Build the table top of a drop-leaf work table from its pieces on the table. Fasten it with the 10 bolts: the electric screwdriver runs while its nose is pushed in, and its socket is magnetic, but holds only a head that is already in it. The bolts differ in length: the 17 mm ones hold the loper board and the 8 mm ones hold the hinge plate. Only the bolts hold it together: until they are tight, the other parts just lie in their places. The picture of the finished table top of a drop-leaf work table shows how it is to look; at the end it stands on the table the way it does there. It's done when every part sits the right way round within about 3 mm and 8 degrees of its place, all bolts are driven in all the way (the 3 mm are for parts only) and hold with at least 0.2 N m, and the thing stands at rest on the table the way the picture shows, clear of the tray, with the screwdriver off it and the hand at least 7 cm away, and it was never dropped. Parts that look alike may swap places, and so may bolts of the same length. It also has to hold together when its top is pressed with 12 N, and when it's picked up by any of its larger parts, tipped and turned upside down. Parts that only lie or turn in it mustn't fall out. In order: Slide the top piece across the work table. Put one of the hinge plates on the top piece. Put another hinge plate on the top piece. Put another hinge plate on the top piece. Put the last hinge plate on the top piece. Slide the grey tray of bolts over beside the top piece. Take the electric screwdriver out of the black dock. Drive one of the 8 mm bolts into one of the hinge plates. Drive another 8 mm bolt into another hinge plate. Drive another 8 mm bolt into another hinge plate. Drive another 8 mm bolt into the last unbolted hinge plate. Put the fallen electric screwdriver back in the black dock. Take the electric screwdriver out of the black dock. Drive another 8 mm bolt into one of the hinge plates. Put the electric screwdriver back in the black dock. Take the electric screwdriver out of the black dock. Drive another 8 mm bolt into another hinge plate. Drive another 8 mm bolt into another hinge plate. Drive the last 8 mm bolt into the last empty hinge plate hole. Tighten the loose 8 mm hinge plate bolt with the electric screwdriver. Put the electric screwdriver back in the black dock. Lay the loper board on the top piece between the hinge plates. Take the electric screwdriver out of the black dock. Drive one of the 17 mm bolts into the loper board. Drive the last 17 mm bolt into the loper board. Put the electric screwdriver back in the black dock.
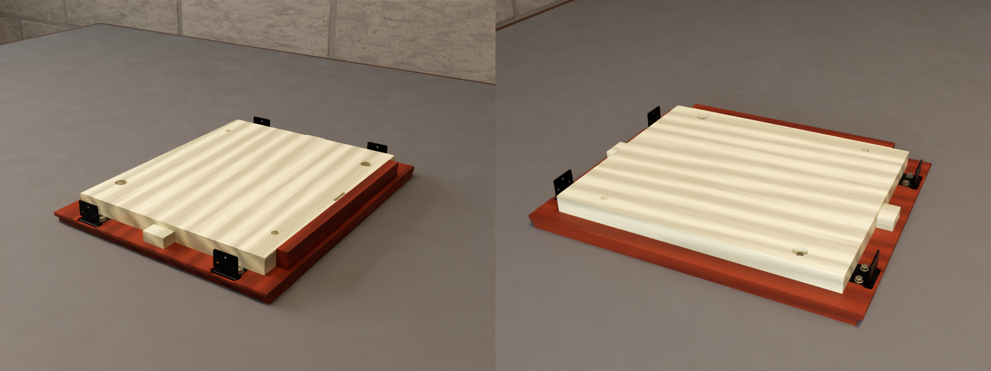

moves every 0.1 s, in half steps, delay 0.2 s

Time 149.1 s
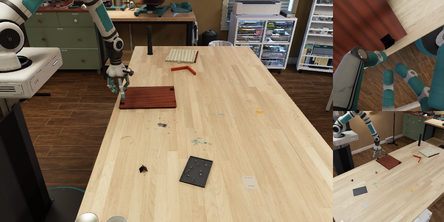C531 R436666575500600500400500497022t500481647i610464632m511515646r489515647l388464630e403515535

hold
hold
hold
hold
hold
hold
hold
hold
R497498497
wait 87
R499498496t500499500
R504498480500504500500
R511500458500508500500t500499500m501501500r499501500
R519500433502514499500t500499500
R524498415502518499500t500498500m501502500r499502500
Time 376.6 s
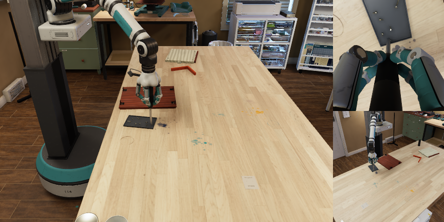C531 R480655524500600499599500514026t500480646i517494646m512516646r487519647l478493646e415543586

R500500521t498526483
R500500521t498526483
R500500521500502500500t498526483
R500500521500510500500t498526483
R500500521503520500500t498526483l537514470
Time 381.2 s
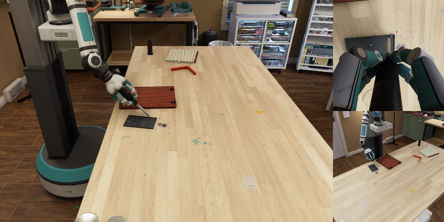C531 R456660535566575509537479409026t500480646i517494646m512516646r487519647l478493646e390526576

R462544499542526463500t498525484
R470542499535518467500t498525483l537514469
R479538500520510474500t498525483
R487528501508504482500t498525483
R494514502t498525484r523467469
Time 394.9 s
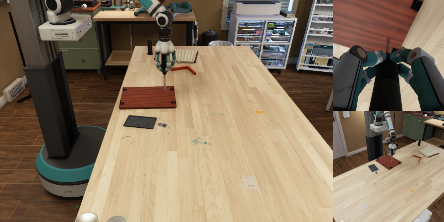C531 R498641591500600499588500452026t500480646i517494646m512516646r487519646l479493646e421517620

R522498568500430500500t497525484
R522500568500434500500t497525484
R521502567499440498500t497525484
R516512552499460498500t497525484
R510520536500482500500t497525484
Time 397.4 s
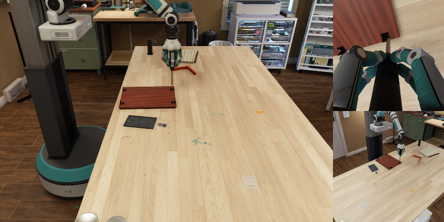C531 R508647618501600498594500534026t500480646i517494646m512516646r487519646l479493646e428521633

Rt497525484l535516471
Rt497525484
Rt497525483m479473475l536516470
Rt497525483
Rt497525484
Rt497525484l535516471
Rt497525484
R496498498t497525483l536516470
R494502500499500498500t497525484
R494506500t497525484
R496506498t497525484l535516471
R497506497t497525484
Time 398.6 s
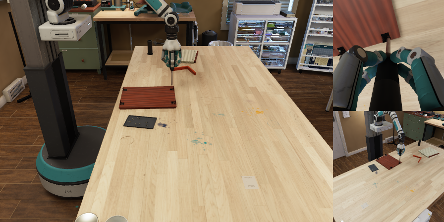C531 R507648618501600498594500534026t500480646i517494646m512516646r487519646l479493646e428521633

R499506498t497525483l536516470
R499506498t497525484
R499504498t497525484
R497502500t497525484l536516471
R497502500t497525484
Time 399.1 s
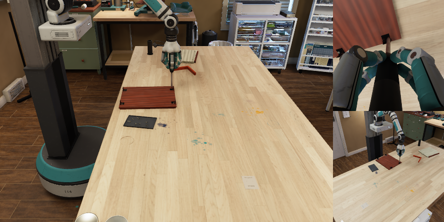C531 R507651618501600498594500534026t500480646i517494646m512516646r487519646l479493646e429523632

Rt497525484
R499500498t497525484
R497500500t497525484
R497500500t497525484
R497500500t497525484
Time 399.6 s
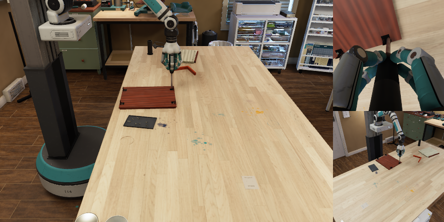C531 R507652618501600497594500534026t500480646i517494646m512516646r487519646l479493646e429523632

R499500498t497525484
R497502500t497525484
Rt497525484
R497502500t497525484m480473476l535516471
R499504498t497525484
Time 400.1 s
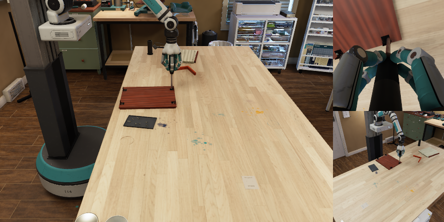C531 R507653618501600497594500534026t500480646i517494646m512516646r487519646l479493646e429524632

R499496498t497525484
Rt497525484l536516470
R497498500t497525484
Rt497525484
Rt497525484
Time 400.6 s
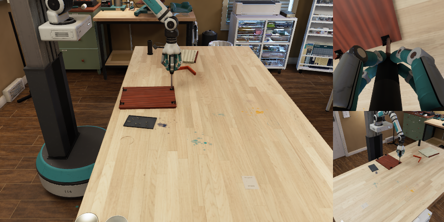C531 R507653618501600497594500534026t500480646i517494646m512516646r487519646l479493646e429524632

Rt497525484l536516471
Rt497525484
Rt497525484
Rt497525484
R497500500t497525484
R497506500t498520489i476506485m484479483r517473479l529512480
R497508500t499507497i491502496m494492496r506489495l511505495
R498508501t500499500i500500501m500500501r500500501l500500501
R500508500500500497500i501500500m500501500r499500500l499500500
R499508498t500500499m500500499r500500499
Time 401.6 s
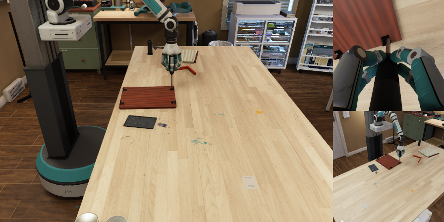C531 R507653618501600497594500534026t500480647i518494646m512516646r487519647l478493647e430524632

R497506497499500498500t500500499i500500499m500500499r500500499l500500499
Rt500498499i502500499m501502499r499502499l498500499
R497506500t500510496i486505493m491489494r509487493l515505493
Rt500521489i472509482m483478483r517475483l528509483
R496506498t500528483i464512472m478470473r522468473l537512473
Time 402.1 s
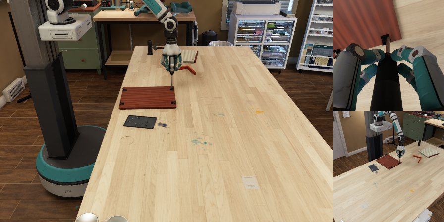C531 R508654618503600497594499534031t500477646i520493646m514518646r486521646l476492646e430524632

hold
Rt500526483m479472474r521469474
hold
R499506498
hold
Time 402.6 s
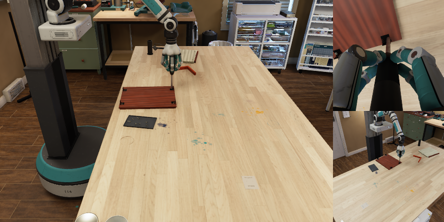C531 R508654618503600497594499534026t500480646i518494645m512516645r488519646l479493646e430524632

R499506498r520469474
R500506497l535512474
R500506500
hold
R497506500
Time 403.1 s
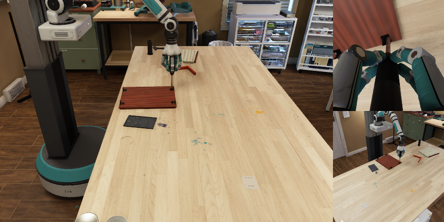C531 R508654618502600497594499534026t500480646i518494645m512516645r488519646l479493646e430525632

R496506498
R495506497
R496506495
R497506497
hold
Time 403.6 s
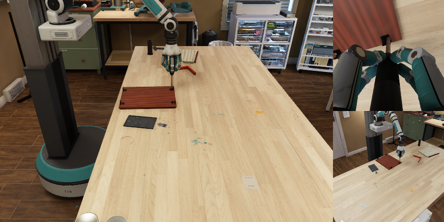C531 R508655618503600497594499534026t500480646i518494645m512516645r488519646l479493646e430525632

R497508500
hold
R499508498
hold
Ri466513473m477473474r518468474l535510474
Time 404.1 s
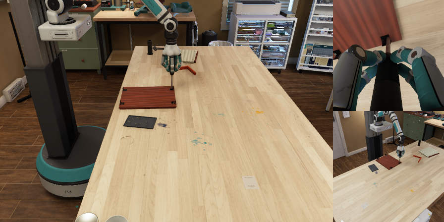C531 R508655618503600497594499534026t500480646i518494645m512516645r488519646l479493646e430525632

Ri468519473m470478474r510465475l536497476
Ri472524474m467483476r503462476l537489476
Ri473526474m467484476r502462476l538487475
R496502498t501525483i473527474m466484475r503461475l539487474
R496496498t501524484i472525474m469483476r505463475l539490474
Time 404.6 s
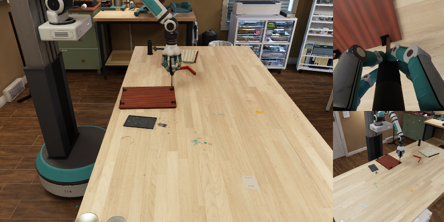C531 R508655618502600497594499534025t500480645i514487645m518509644r497522644l478502645e430525632

R496496498t500513494i485512490m486489491r508483491l522498490
R497498497t500501500i499498500m503498500r504500499l502504499
Rt500500499i500497500m503499500r506502499
Rt500500499i500498499m503499499l502503499
Rt500500499i500499499r502500499l502501499
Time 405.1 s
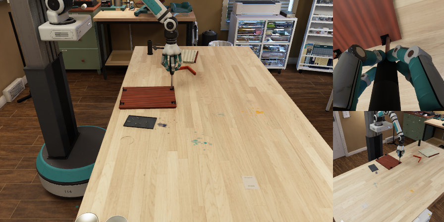C531 R508654618503600497594498534028t500478646i515487646m517511645r492522646l474499646e430524632

Rt500500499i501500499m502500499r501500499l501500499
Rt500496500i504499500m503503500r499503499l498499499
Rt500496500i504499500
Rt500497500i502499500l498499499
Ri503501500m500503500r497500500l500498500
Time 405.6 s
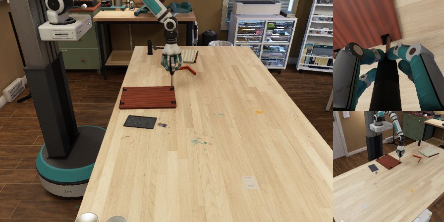C531 R508654618503600497594498534034t500475645i518486645m520512644r494525645l473500646e430524632

R499502498503500503500t500499501i505503501m497506501r494498501l501495501
R500502497507500505500t500498501i505507502m495508502r491496502l500492502
Rt500502501i500506501m494503502r495494501l503495501
Rt500504501r499495501l505498501
R496502498501500502500t500505500i496502500m496497500r502496500
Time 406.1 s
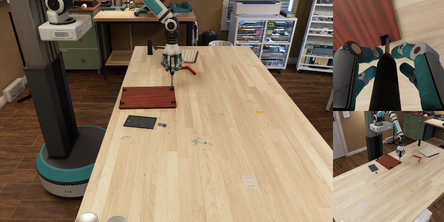C531 R508654618501600499594499534038t500472646i524490646m517520646r486523646l473493646e430525632

Rt500505500i496502500m496496500r499500500l500499500
Rt500506500i496502500m497496500
Rt500501500i495502500m497496500
Rt500499499i495502500m500499499
Rt500503499i499500499m498497499r501498499l503501499
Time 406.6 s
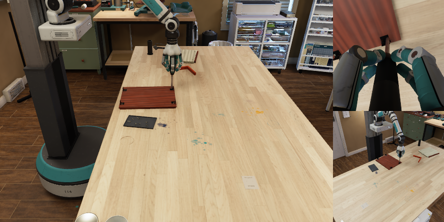C531 R508654618500600500594500534030t500478647i519494647m512517647r485522647l474492647e430526631

Rt500515493i485505490m490485490r511485491l518506491
Rt500524487i472509479m481474479r519474481l531510481
Rt500529481i465511471m477469470r522469473l537512473
Ri466511472m478470471r521469474
R499500496502500499500
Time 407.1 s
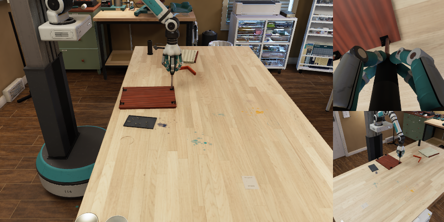C531 R508654618500600500594500534026t500480647i516495646m511515646r486521646l476492646e430526631

R498502483511500501500i467511473
R499502469523500502500
R500504457531500499500l537510473
R499508453534502499500r520469474
R499510453534500499500
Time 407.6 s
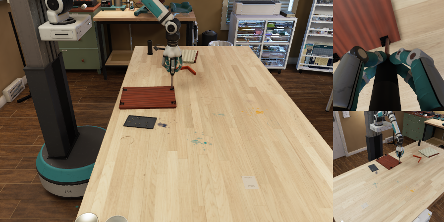C531 R508654614499599511594497534025t500481646i516495645m511515646r487520646l476493646e430528627

R500512457533500501500m477471471
R498512464527500500500
R499510474520500499500
R498502486i467510474
R498494491
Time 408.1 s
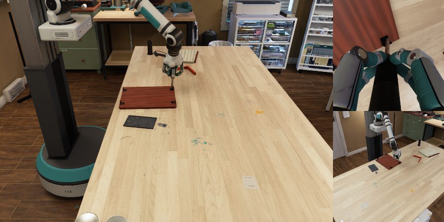C531 R508656605498592540594488531025t500481646i516496645m511515646r487520646l476493646e431540613

R498488494499500498500
R499482496
R497484497t500528481i468509474
hold
Rr520468474
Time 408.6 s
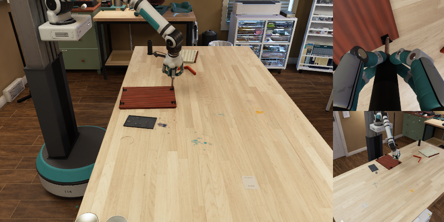C531 R508654603499590543594487531025t500481646i515496645m511515646r487520646l476493646e431542611

hold
Ri468510475l537511473
hold
hold
hold
Rr519468474
hold
hold
Ri469509475
hold
Rt500528480
Ri469509476
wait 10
Ri469509477
hold
hold
hold
hold
hold
hold
Ri470508477
hold
hold
hold
hold
Rt500529480
hold
hold
hold
hold
Ri470508478
hold
Rl537512473
hold
hold
Rm477471470
hold
hold
hold
hold
Rt501529479
hold
hold
hold
hold
hold
hold
Ri471508479
hold
hold
Rr519467474
Rl537511472
hold
hold
Rl537512473
hold
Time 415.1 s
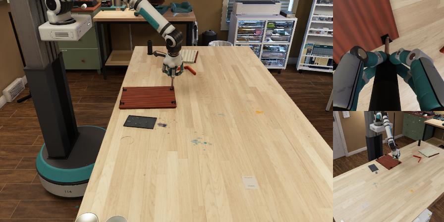C531 R508654603499591542594487531025t500481646i515495646m510515646r486520646l476493646e430541611

hold
hold
hold
Ri471508480
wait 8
Ri472508480
hold
hold
Rl537512472
hold
hold
hold
hold
Rt501530478
hold
Rm477470470
hold
hold
R496482493i472507480
R493464482498502501500
R484452463495510504500
R474450443492516507500
R470460426489522509500
R467476420486528512500
